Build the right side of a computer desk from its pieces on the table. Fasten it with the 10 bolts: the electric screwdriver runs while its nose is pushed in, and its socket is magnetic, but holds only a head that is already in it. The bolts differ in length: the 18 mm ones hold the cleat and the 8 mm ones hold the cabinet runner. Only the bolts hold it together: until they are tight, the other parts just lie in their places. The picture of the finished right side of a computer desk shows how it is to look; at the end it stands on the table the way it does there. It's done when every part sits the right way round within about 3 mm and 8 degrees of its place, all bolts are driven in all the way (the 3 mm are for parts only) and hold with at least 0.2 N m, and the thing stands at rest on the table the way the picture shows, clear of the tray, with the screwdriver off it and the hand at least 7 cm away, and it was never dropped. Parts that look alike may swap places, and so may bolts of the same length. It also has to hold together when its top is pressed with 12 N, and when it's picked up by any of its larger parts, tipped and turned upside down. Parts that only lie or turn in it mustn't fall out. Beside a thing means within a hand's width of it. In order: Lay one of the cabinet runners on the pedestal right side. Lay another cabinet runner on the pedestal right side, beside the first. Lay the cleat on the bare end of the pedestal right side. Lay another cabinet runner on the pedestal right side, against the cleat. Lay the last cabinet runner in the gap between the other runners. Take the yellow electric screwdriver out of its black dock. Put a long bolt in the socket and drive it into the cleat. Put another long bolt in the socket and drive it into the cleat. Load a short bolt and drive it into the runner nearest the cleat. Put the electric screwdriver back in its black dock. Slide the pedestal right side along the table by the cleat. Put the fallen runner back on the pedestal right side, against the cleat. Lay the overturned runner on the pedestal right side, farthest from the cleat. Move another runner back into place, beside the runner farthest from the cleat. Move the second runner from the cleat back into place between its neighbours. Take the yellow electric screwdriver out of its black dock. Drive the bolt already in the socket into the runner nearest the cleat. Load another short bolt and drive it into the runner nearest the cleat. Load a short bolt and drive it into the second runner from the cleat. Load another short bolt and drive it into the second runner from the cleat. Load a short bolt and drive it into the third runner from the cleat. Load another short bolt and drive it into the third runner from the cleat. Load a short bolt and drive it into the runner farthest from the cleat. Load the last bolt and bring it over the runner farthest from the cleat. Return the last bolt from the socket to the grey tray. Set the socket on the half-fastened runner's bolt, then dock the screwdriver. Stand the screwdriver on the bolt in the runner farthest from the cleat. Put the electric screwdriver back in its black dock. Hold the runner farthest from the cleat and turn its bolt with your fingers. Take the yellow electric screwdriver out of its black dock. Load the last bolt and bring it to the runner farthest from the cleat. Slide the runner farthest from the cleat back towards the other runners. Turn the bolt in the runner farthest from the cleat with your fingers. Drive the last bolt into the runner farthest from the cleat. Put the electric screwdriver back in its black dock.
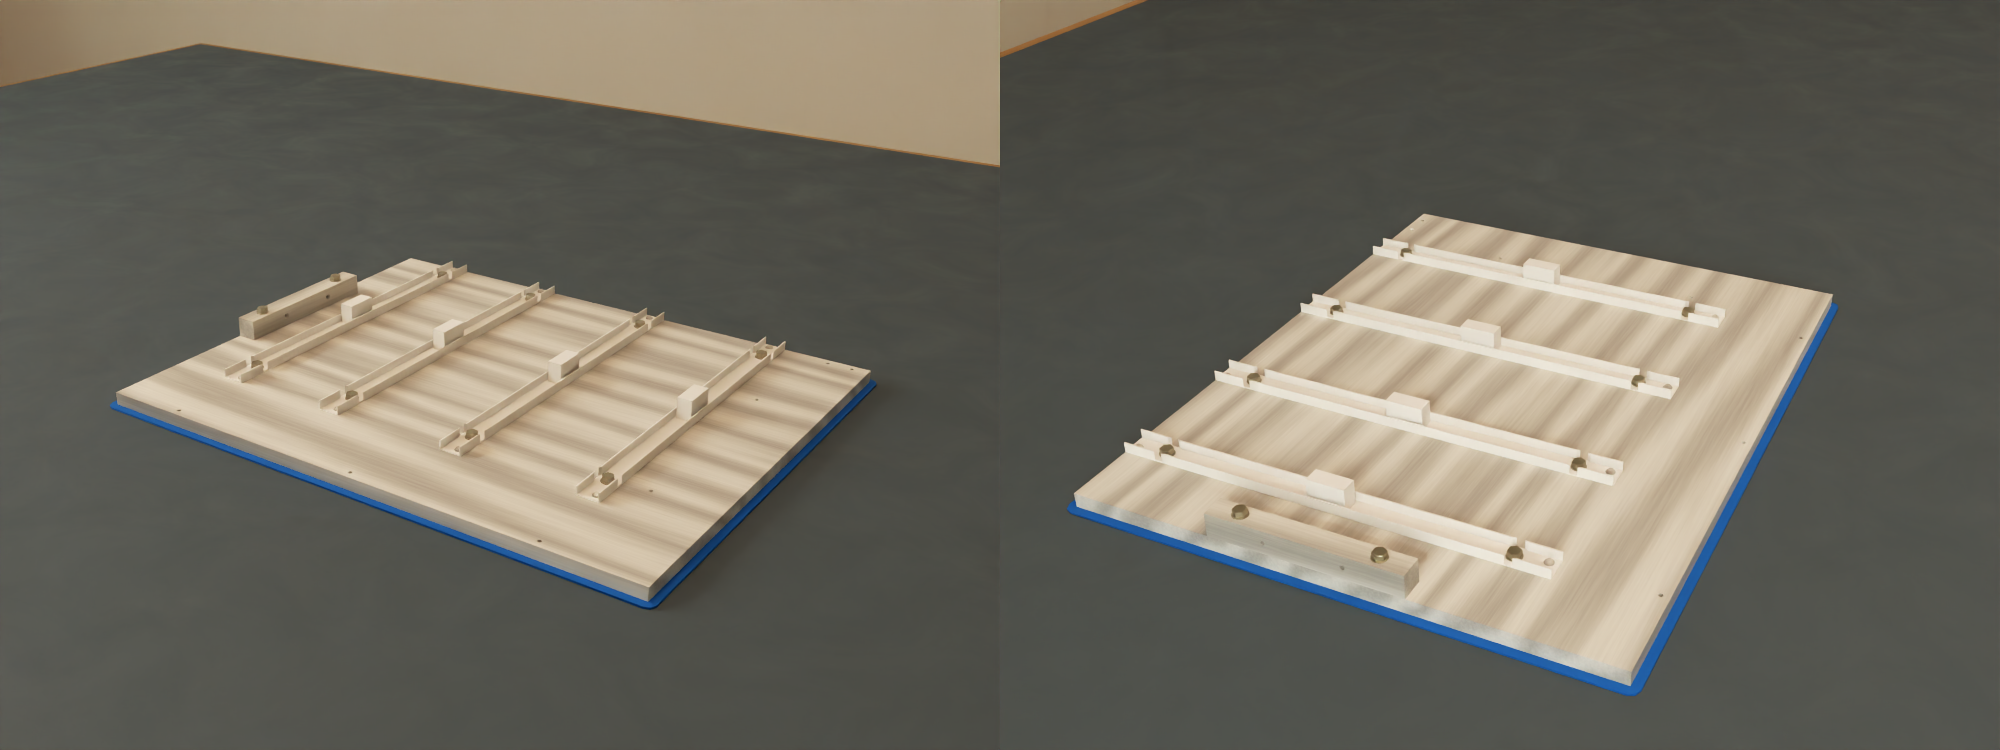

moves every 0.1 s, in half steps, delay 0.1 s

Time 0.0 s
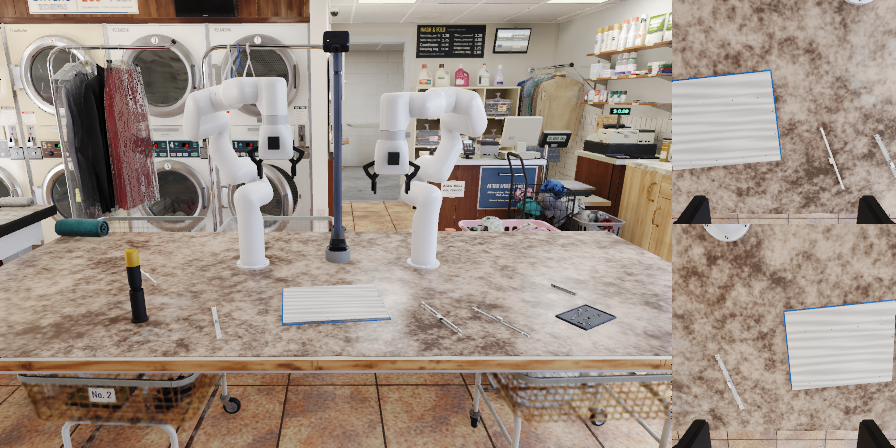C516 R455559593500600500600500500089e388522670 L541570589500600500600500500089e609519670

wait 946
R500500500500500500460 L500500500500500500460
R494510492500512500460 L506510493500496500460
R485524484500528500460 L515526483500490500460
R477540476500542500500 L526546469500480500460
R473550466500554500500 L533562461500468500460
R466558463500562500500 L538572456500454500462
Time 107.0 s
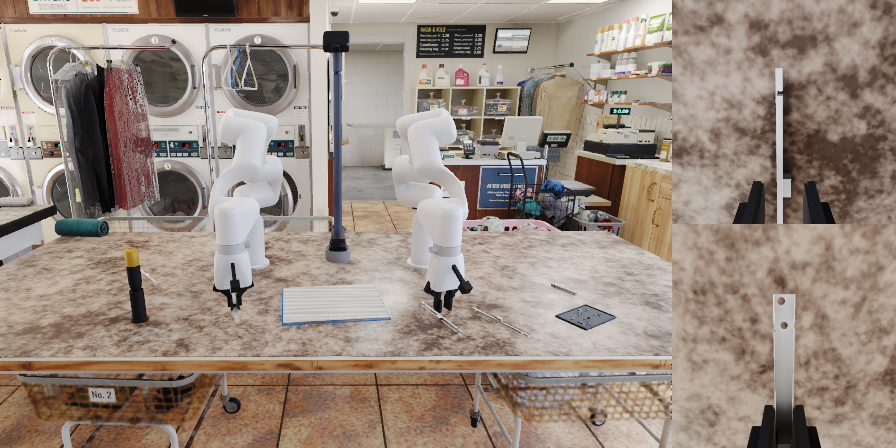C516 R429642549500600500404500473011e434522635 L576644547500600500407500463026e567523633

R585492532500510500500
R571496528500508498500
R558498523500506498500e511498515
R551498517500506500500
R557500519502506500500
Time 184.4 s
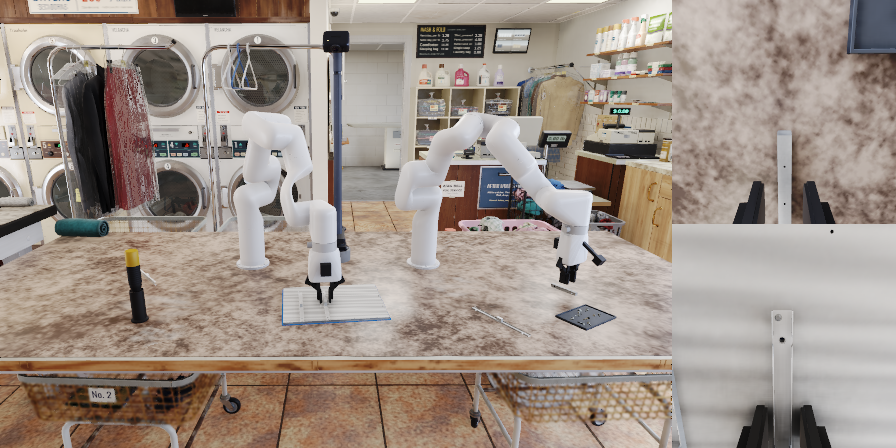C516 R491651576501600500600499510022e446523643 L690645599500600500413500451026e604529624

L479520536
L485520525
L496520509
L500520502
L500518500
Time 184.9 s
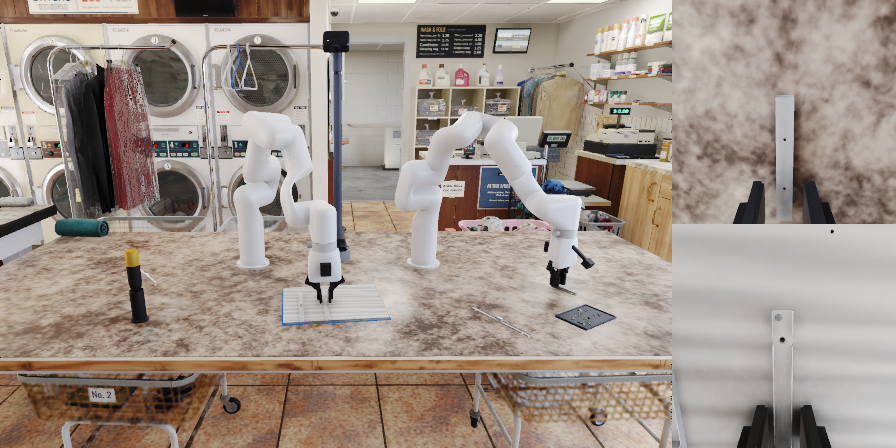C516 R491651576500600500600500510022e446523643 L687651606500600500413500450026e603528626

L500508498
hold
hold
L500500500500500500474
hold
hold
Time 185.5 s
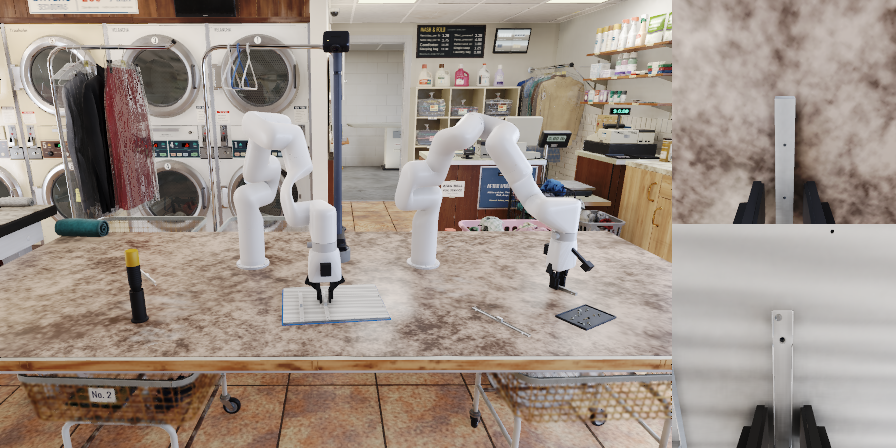C516 R491651576500600500600500510022e446523643 L687652606500600500413500450026e604529625

hold
hold
hold
hold
hold
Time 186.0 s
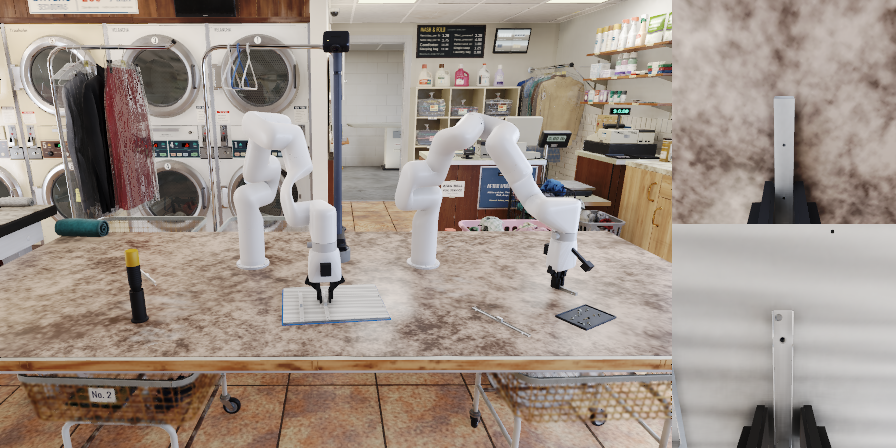C516 R491651576500600500600500510022e446523643 L687652606500600500413500450011e604529625

hold
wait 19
R498488500 L500486500
R498470500500500500505 L498466500
R503452497499506498500 L477452494500502502500
R502450499501514496504 L441456487500506508500
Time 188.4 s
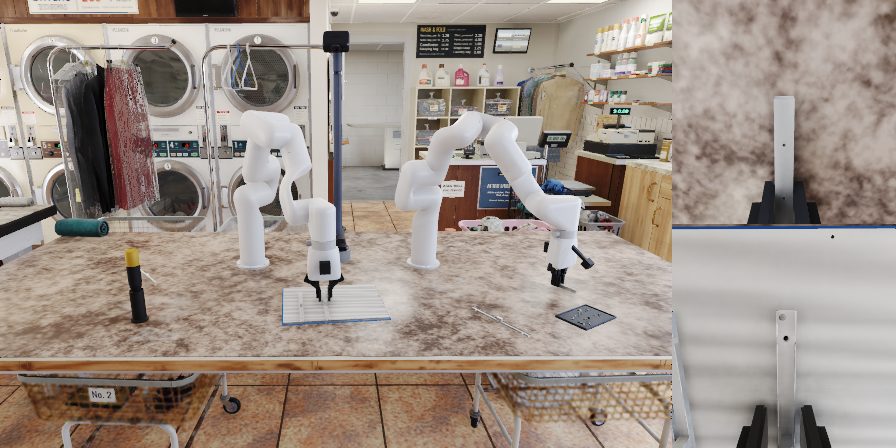C516 R490648576500600500600500510022e444522644 L687649606500600500413500450011e603528627

R501458496501524494500 L418464481501508511500
R500468494502534490500 L405468482501508513500
R500476494505546489500 L402474481501508513500
R499476489505556487500 L402474479501508513500
R503474488506560485500 L402476479500508515500
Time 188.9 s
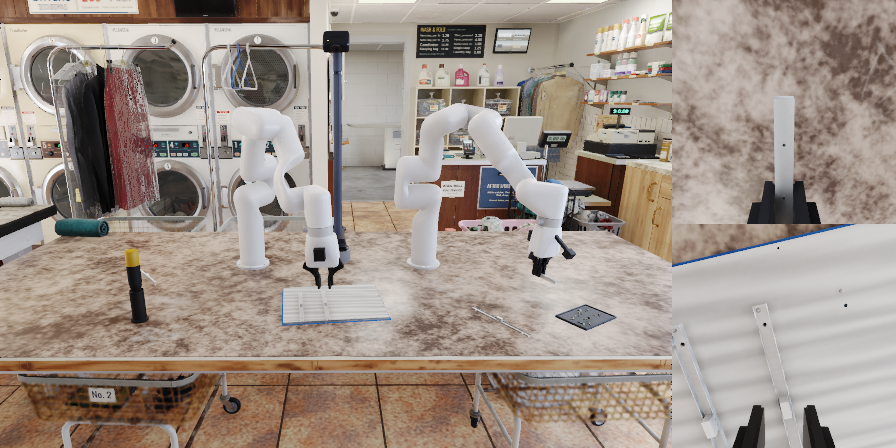C516 R490638575508600501598493482026e437519647 L665639601492600500410492456011e594518644

R501474490508562485500 L400476481499508514500
R501474490512562486500 L400478481499508514500
R499474489514564485500 L400476479499508512500
R501474488514562485500 L400476481499508514500e509504564
R501474490514560485500 L402476481499508514500
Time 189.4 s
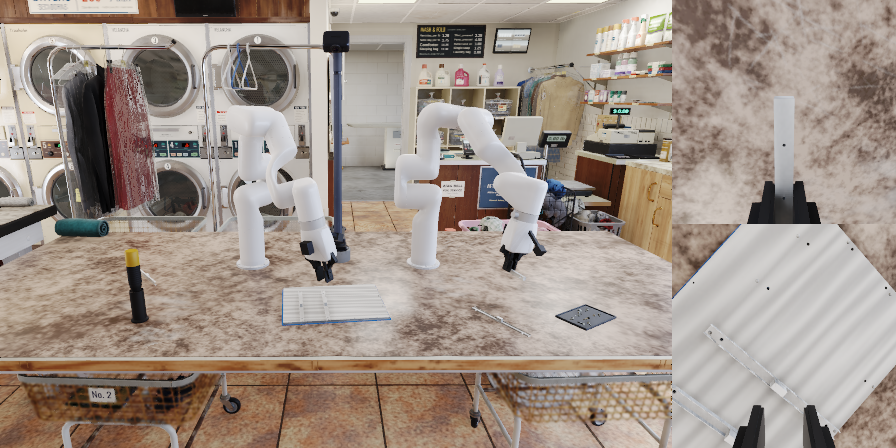C516 R491631572521598501569485430026e432517649 L638633596480598500409482463011e594515666

R501474488517560484500 L402478481499508514500
R499476489520560485500 L400480479497508514500
R502474490522560485500 L402480479497506514500
R502472490522558485500 L402480481497508514500
R500476492524556486500 L402480481497508514500
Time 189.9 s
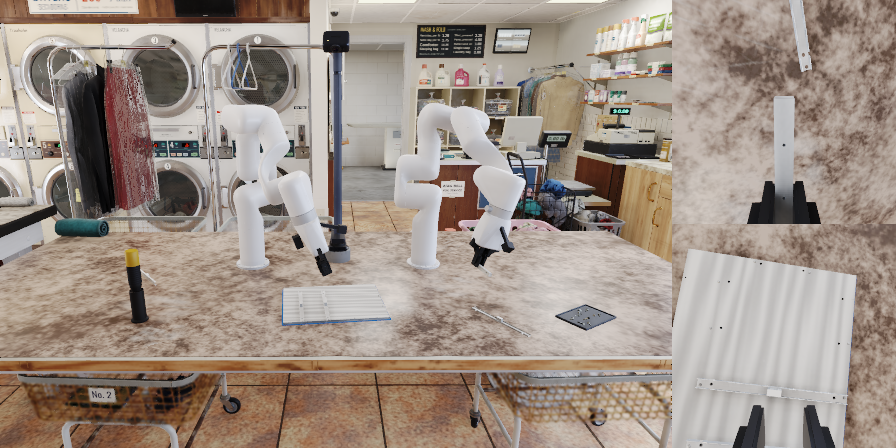C516 R491623569536593501517494402026e428516651 L611627590469595500409470470011e596517678

R499476487527558484500 L399482483497508514500
R501476488529558485500 L402482481497508514500
R502474490529556485500 L402482481497506514500e515502500
R501474488531556485500 L400482481497506514500
R499476487533554486500 L402484481497506514500
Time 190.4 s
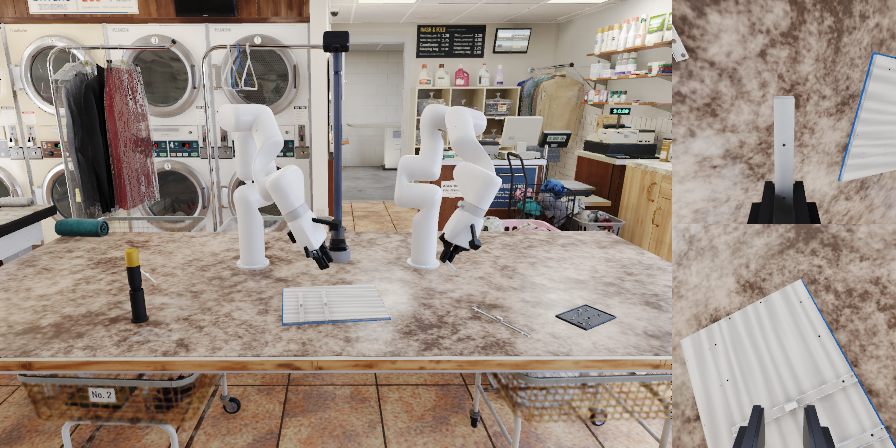C516 R492617566549587500464521409026e425516652 L583622585458591500412459478011e599518680

R501476490535552484500 L400486479495508513500
R502474490535552484500 L400486479495508513500
R501474490539552485500 L398488480494506515500
R502474490541550486500 L398486478494506515500
R499478489539548485500 L400488479495506513500
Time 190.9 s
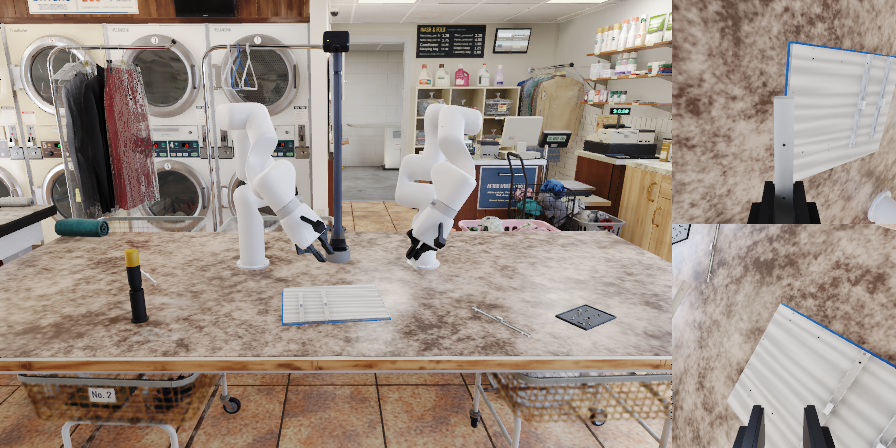C516 R492610563561579500432553449026e423516653 L556618580447585500416448485011e599517674

R499478489539546485500 L396486478495506513500
R500482492534538488500 L400488479495506513500
R501486494527528490500 L398486478492506515500
R499492496514516493500 L402488479493504513500
L404490478495504513500
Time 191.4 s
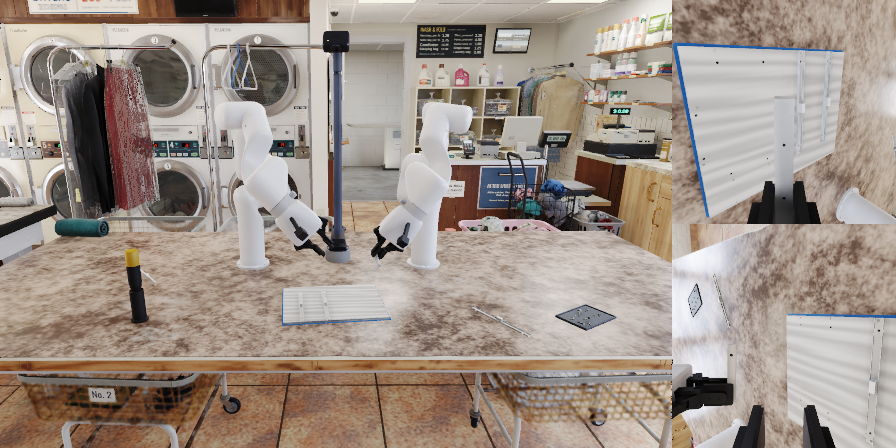C516 R492604561570571500429570497026e422516653 L528614575438578501422438493011e592515663

L410492479495506513500
L422496482495504511500
L444496486494502507500
L459498490497502505500
L481498493
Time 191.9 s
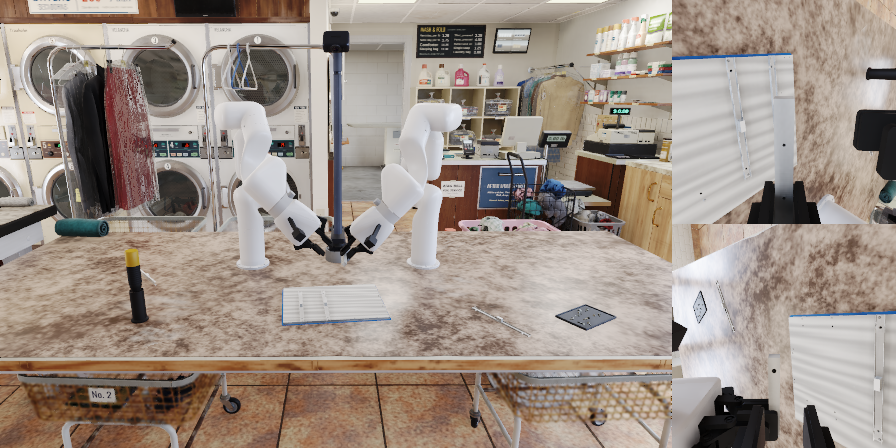C516 R492604560571570500430571500026e422516653 L505612571430572501428430499011e581515654

hold
hold
hold
L500500500
hold
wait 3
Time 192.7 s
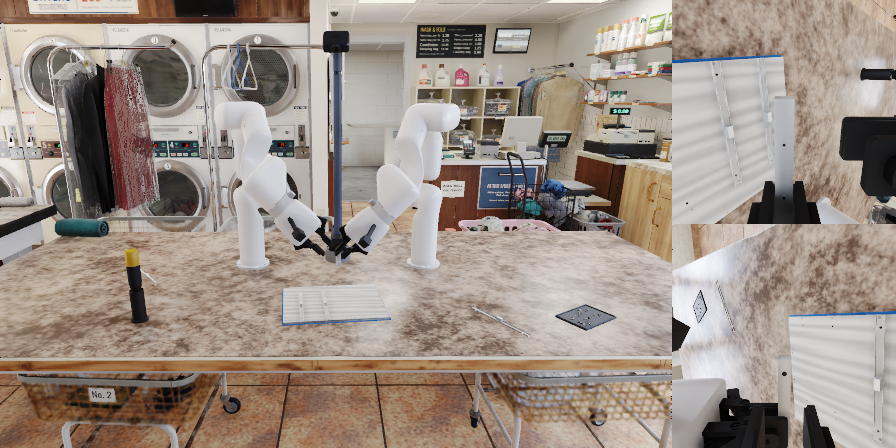C516 R492604561571570500430571500026e422516653 L503612570429571500429429500011e580516654

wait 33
R502500500502500500500
R510510501
R523522500
R531532502
R530530497
R523524498
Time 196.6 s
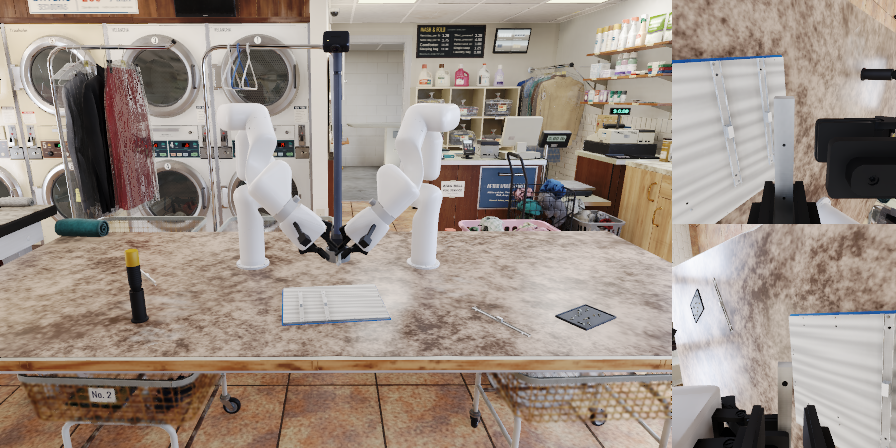C516 R496608561571571501429571500026e426516650 L503612570430571500429430500011e580516654

R518514501
R508508500
R502504500
hold
R500500500500500500474
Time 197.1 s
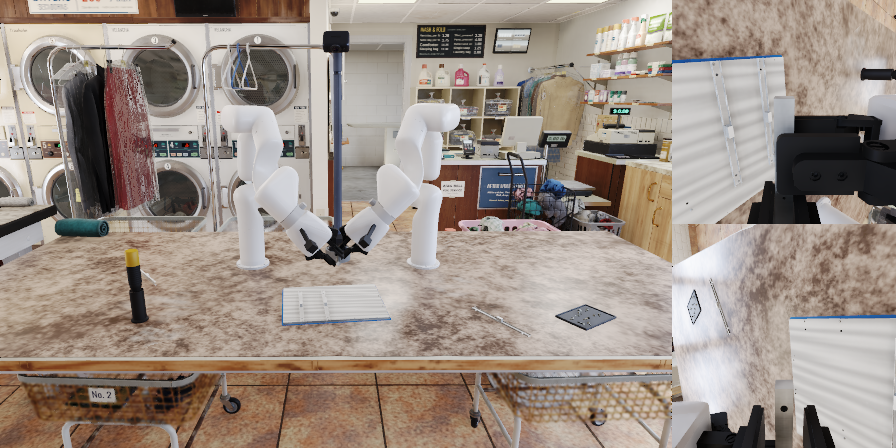C516 R500612560571571500429571501026e429517648 L503612570429571500429429500011e580516654

hold
hold
hold
hold
hold
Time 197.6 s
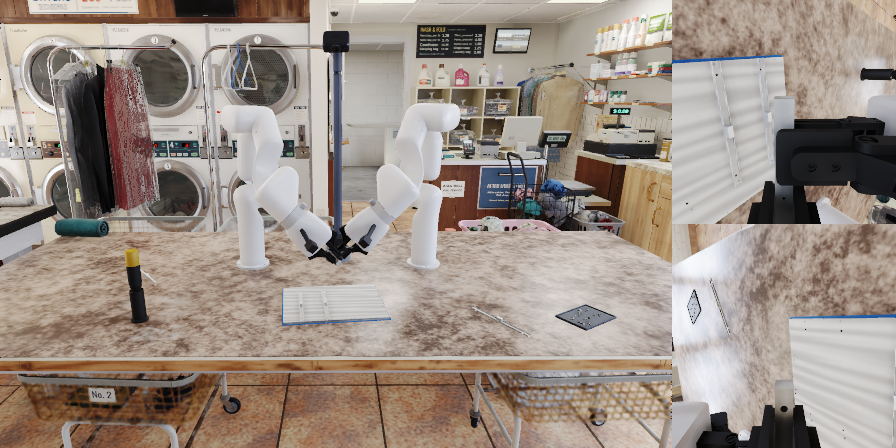C516 R500612560571571500429571501010e429517648 L503612570429571500429429500011e580516654

hold
hold
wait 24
L500500500500500500515
hold
hold
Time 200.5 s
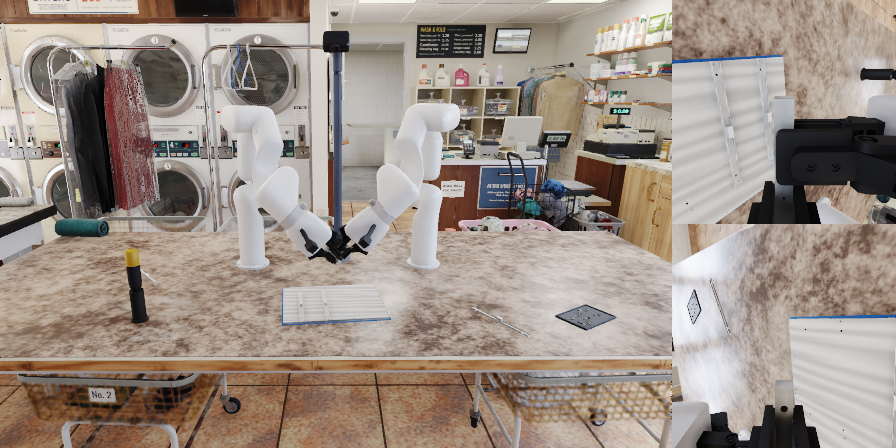C516 R500612560571571500429571500010e429517648 L503612570429571500429429500013e580516653

hold
hold
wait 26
L506494500
L521482499
L542470496500498498500
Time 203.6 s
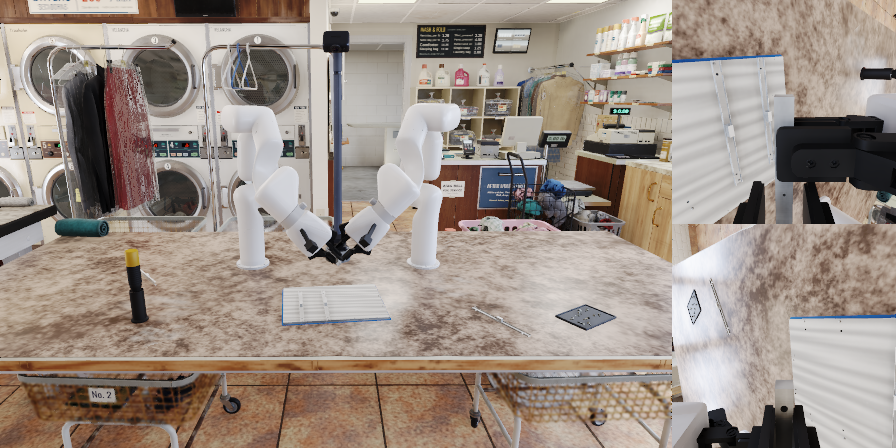C516 R500612560571571500429571501010e429517648 L504611570429571500429429500026e580515654

L564468493502498490500
L580480487504496483500
L594502480507492473500
R507504504499500504500 L599518477508490467500
R522514510499500514500 L601524476509488465500
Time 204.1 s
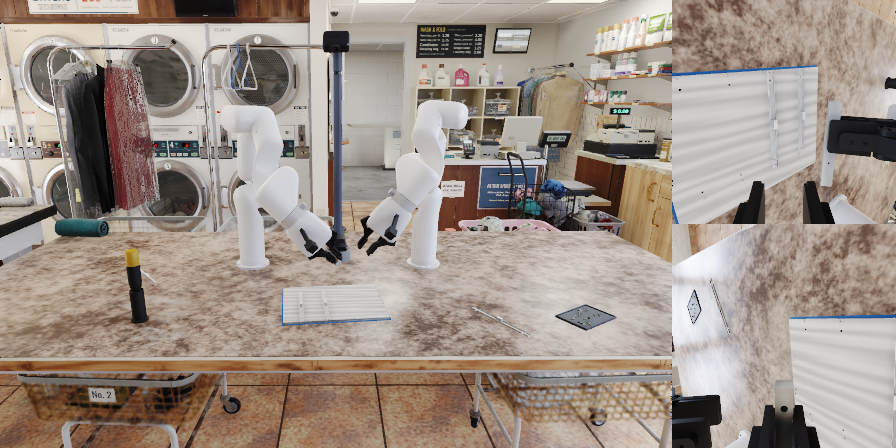C516 R500612560571571500429571501010e429517648 L524607567441581499419441494026e588515659

R543530519498498526500 L600528478508488467500
R558542523497496538500 L600530478508488469500
R569550528497494545500 L599532475507488471500
R579556530496492548500 L599534474505486472500
R575562529496494548500 L595532476504488476500
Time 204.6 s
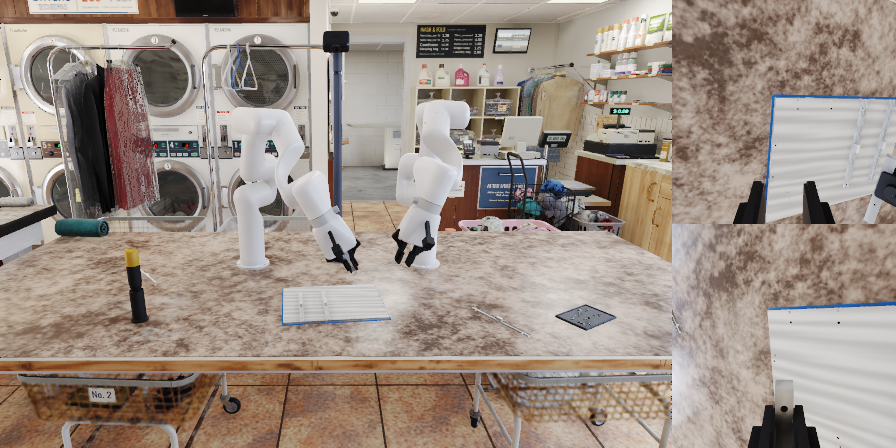C516 R514622566546589501411546496010e437519646 L551615560466594500408466480026e587515657

R577564530496494548500 L599532475504486476500
R567562527497494543500e595550499 L594532478503486478500
R558556525499494537500 L595536476503486480500
R543544517498496531500 L591538475502488482500
R531530510499498520500 L592540478502488484500
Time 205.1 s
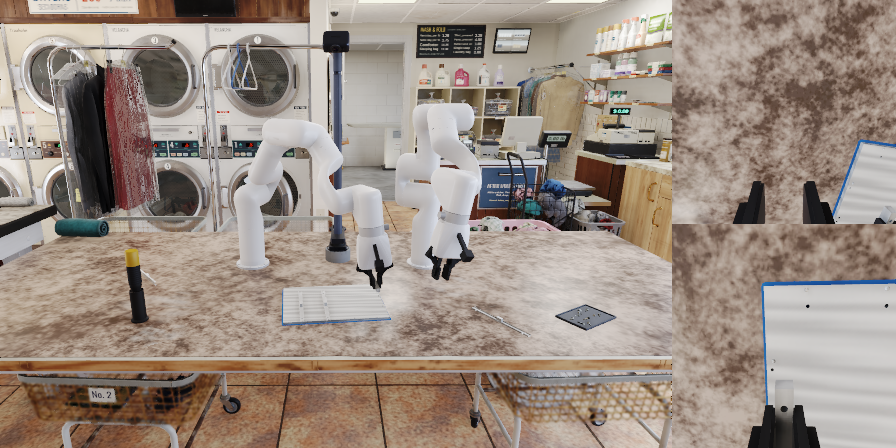C516 R531638573508600501401508491010e461531644 L577624554485599500406485468026e584516650

R518520509499498512500 L594540478501486486500
R507508504 L590540479501486488500
L592542478501486490500e481520446
L592542478498488491500
L582540479498490491500
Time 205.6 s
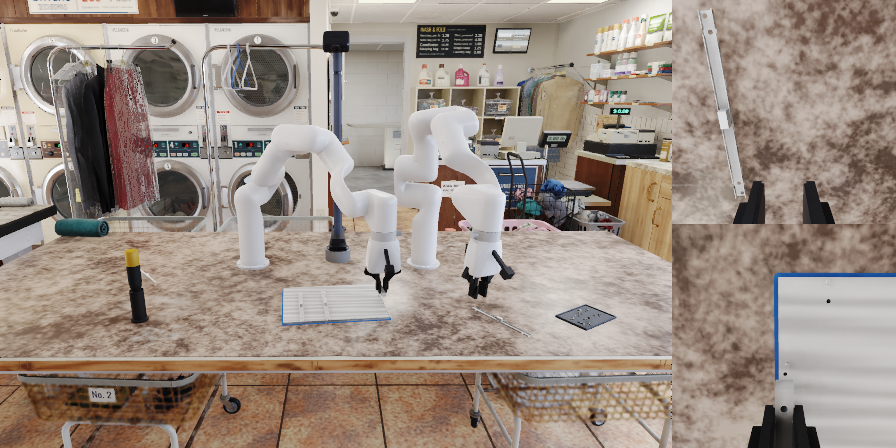C516 R535642575500600500401500490010e468537644 L605636547496600500411497455026e579521634

L573538481500490494500
L555532485501492496500
L538522489499494498500
L522514493
L509506498498498500500
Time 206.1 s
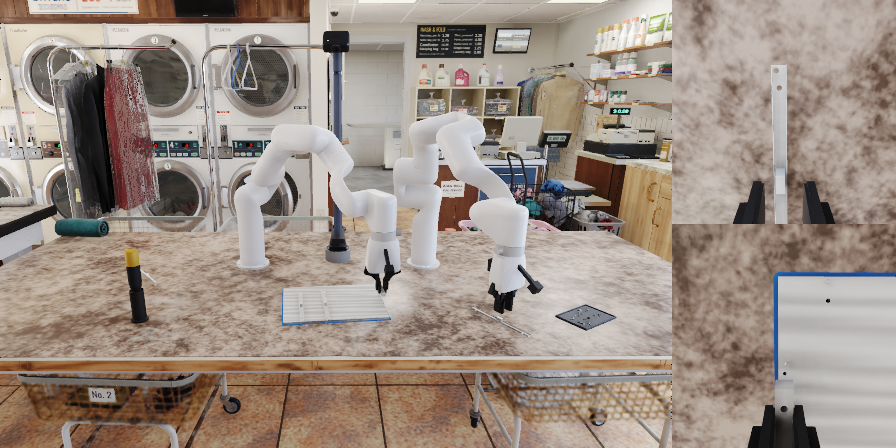C516 R535642575500600500401500490010e468536644 L619644544500600500414500449026e579526624

hold
hold
hold
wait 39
R500510500
R500526498
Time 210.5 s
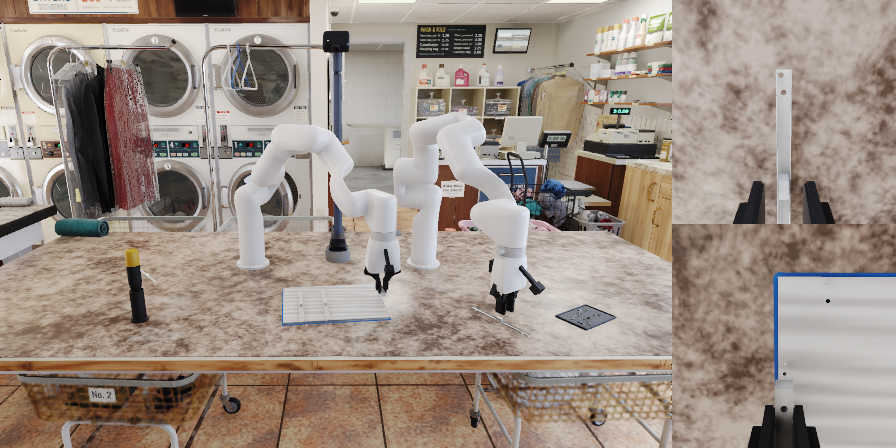C516 R535642575500600500401500490010e468537644 L619644544500600500414500449026e579527624

R498538500
R500534498
R502524500
R500516502
R500510500
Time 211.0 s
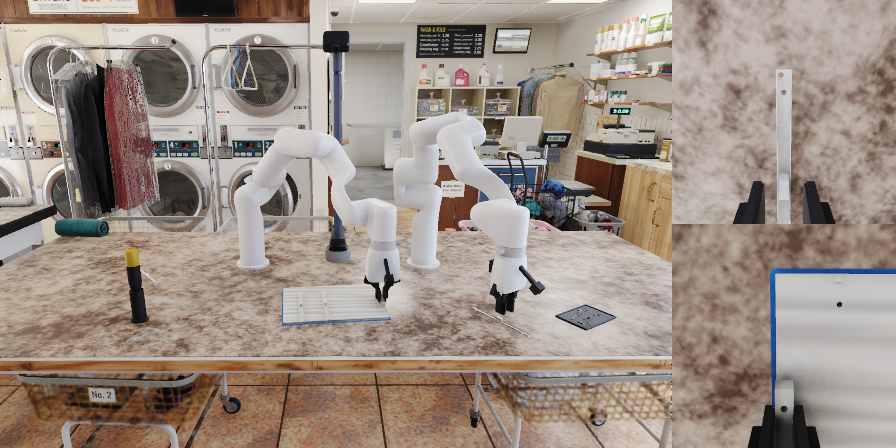C516 R535650574500600500401500489010e470540642 L619644544500600500414500449026e579527624

R498508500
R498508500
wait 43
R500504500
R500502500500500500514
R500500500500500500512
hold
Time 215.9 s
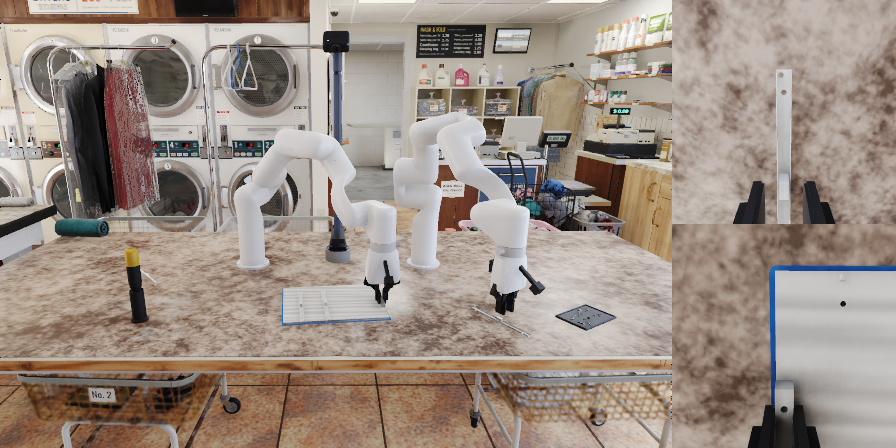C516 R535651574500600500401500490011e470540642 L619644544500600500414500449026e579527624

hold
hold
hold
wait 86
L500504500
L500516498
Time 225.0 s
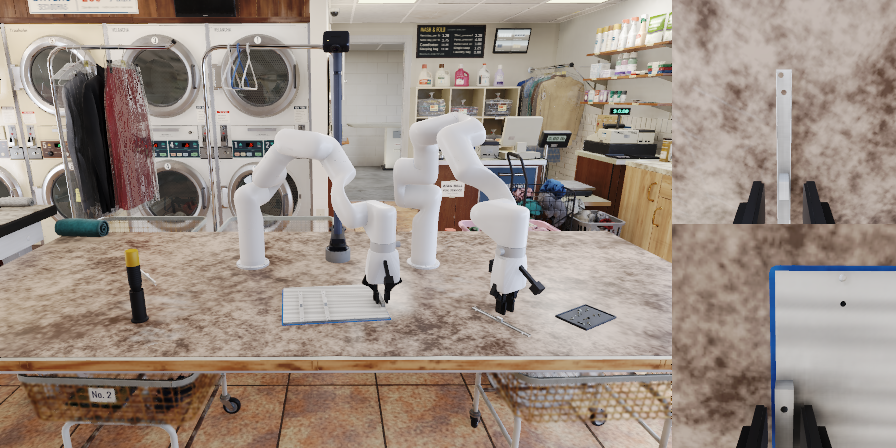C516 R535651574500600500401500490022e470540642 L619644544500600499414500449026e579527623

L500528498
L500534500
L500530500
L501526502
L500516500500500500500
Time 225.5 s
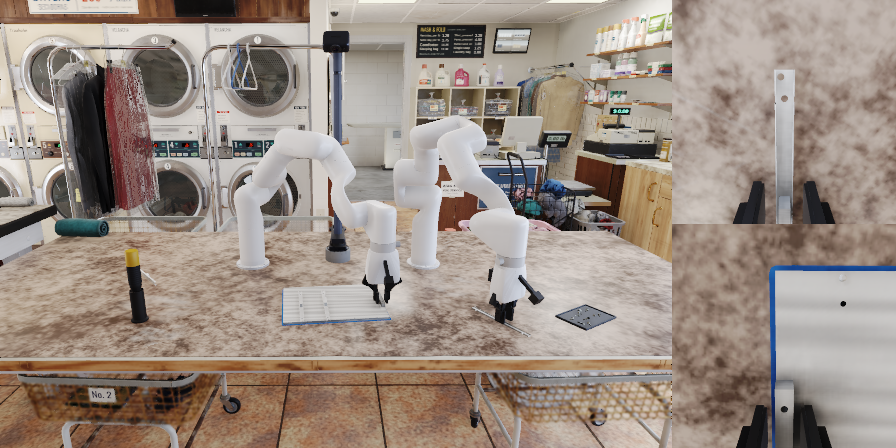C516 R535651574500600500401500490022e470540642 L619651544500600500414500449026e579529620

hold
hold
L500500500500500500474
hold
hold
hold
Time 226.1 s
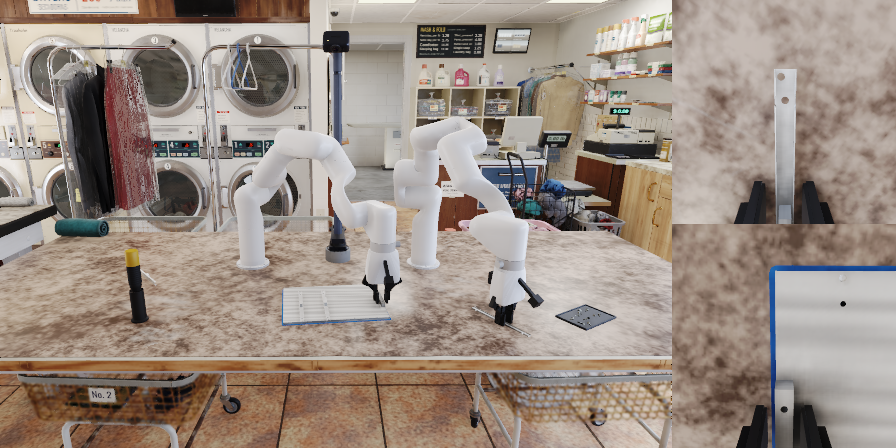C516 R535651574500600500401500490022e470540642 L619653544500600500414500449021e579530618

hold
hold
hold
hold
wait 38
R498496500 L500494500
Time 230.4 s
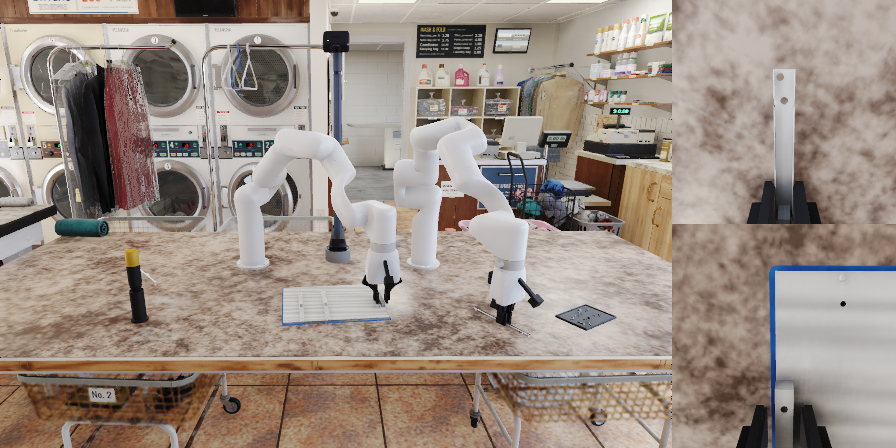C516 R535651574500600500401500490022e470540642 L619653544500600500414500449011e579530618

R498478500 L500478500
R492458498500500500505 L498460501500504500500
R468450494500498500500 L486460505500516500500
R437458488500496500504 L471470509500530500500
R414472480500494500500 L457480516500546500500
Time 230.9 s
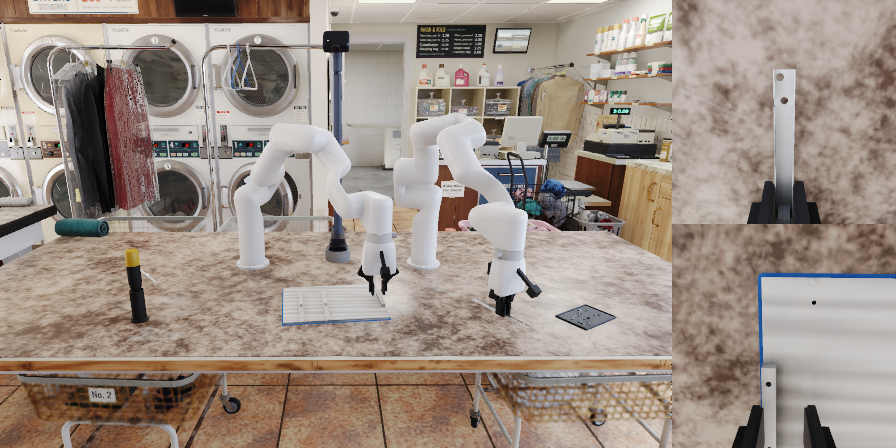C516 R530642574500600500401500488027e466536644 L617646544500600500410500456011e579527623

R404486480500492500500 L450486518500554500500
R398496480500492500500 L450492518502554500500
R400494481500492500500 L450490516500554500500
R400492481500492500500 L450492516500554500500
R397496484502492500500 L448494518500556500500
